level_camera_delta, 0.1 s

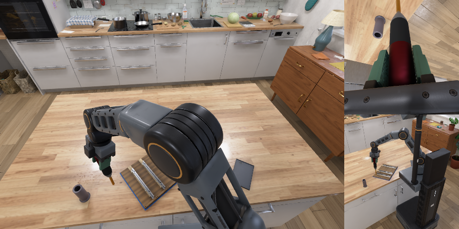R -255 533 328, -19 96 -19, 75 2 -66, 35. Base. Camera 829, 0 68 73, 100 0 0

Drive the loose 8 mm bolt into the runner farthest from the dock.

R548512507500505500465 B500500500
